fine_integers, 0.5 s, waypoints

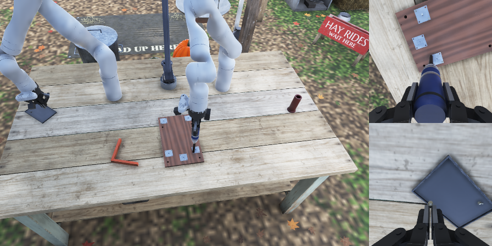R 163 -681 843, -16 6 -99, 5 -100 -7, 2. L 515 66 967, 2 1 -100, -96 29 -1, 34. Camera 1171 -114 1844, -61 12 -78, 15 99 3
16326,-68133,84323,-30691,-871,2414,190,51484,6591,96690,-18557,25097,-37,3415

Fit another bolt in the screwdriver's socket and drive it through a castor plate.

25219,-59934,85784,-29316,-4520,2490,0,51496,6613,96771,-18601,25158,-104,46
